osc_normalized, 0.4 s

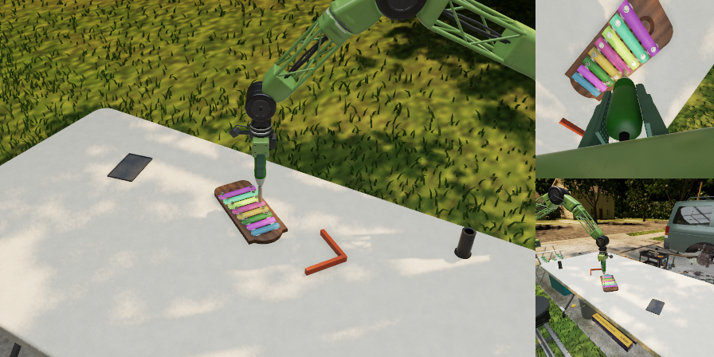R 1017 110 144, 0 0 -100, 13 -99 0, 36. Base. Camera 812 1473 1123, 11 -80 -59, -99 -14 1

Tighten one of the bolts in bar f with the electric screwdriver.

[0.008, -0.008, -0.012, 0.000, 0.000, 0.000, 0.61, 0.000, 0.000, 0.000]
